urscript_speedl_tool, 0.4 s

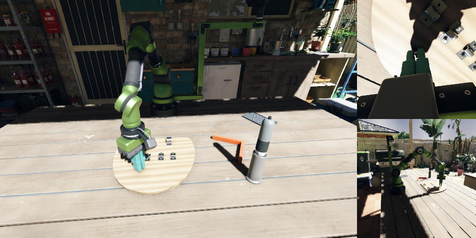R -136 386 408, 0 100 0, 58 0 82, 6. Camera 422, -1 47 88, 100 2 0

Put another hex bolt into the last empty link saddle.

speedl(in_tool([0.001, 0.000, 0.013, 0.00, 0.00, 0.00]), a=5)
rq_move(241)
